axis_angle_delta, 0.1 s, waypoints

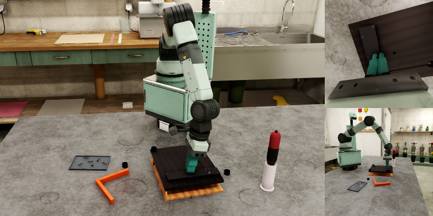R 363 334 75, 14 -12 -98, -64 -77 0, 5. Camera 1141 840 712, -71 -58 -40, -63 78 0

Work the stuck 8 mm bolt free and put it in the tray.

position: 0.1 -0.1 -0.3; rotation: -0.91 -0.31 -0.28 0.4; gripper: 0.0
